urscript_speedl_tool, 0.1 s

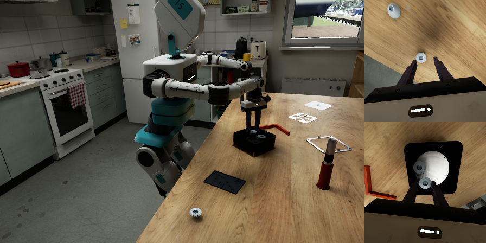R 345 573 1201, 0 100 0, -94 0 -35, 41. L 410 581 1664, 0 100 -1, 37 -1 -93, 58. Base. Camera 650, -2 39 92, 100 5 0

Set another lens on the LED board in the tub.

speedl(in_tool([0.002, 0.000, 0.019, 0.00, 0.00, 0.00]), a=5) # right
rq_move(194) # right
speedl(in_tool([0.017, -0.047, 0.057, -0.02, 0.00, -0.05]), a=5) # left
rq_move(134) # left
set_base([0.000, 0.000, 0.00])
